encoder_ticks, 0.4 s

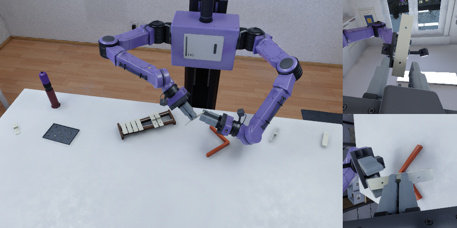R joints 99 46 84 108 89 44 48, 539 -6 175, 31 70 -64, 14 -70 -70, 7. L joints 98 33 52 74 67 -92 64, 542 43 186, -20 -96 20, 94 -13 32, 34. Torso joints 632. Base. Camera 1371 49 1040, -69 -12 -72, -16 99 -1
3171,2569,2999,3280,3061,2551,2593,7,3163,2424,2637,2895,2808,997,2773,34,632,0,0,2048

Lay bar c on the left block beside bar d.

3179,2574,2993,3286,3057,2566,2608,0,3162,2480,2626,2876,2770,935,2710,34,632,0,0,2048
